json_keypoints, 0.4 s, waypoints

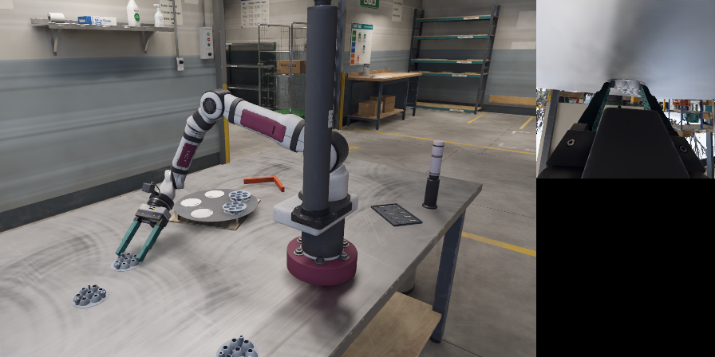R 388 282 17, -25 80 -55, -96 -29 0, 56. Camera -425 704 510, 61 -72 -33, -77 -64 -1
{"arm": {"points": [417.6, 186.3, 83.0, 424.5, 293.4, 17.3, 351.6, 271.1, 17.5]}}

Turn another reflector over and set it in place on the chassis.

{"arm": {"points": [417.4, 186.0, 84.6, 422.2, 292.6, 19.3, 353.9, 271.8, 19.2]}}
